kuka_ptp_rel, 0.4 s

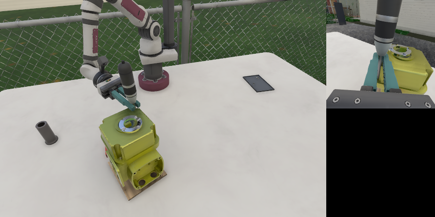R joints 49 41 119 65 95 -8, 424 -129 206, 83 54 -15, 55 -84 -2, 10. Camera 866 -125 561, -74 15 -65, 22 97 -4

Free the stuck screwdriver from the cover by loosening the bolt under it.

PTP_REL {A1 -0.18, A2 5.31, A3 -13.71, A4 -16.31, A5 7.97, A6 4.55}
GRIP(0.0)
